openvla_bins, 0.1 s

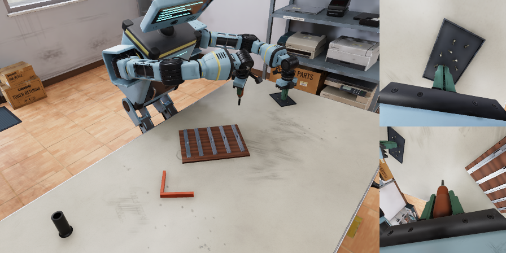R 250 -182 1334, 10 46 88, -40 83 -39, 31. L 550 -169 1588, 4 81 58, 91 -27 30, 2. Base. Camera 851, -5 -81 -59

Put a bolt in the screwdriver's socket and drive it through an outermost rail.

128 128 128 128 128 128 0 120 128 124 120 107 120 0 128 128 128
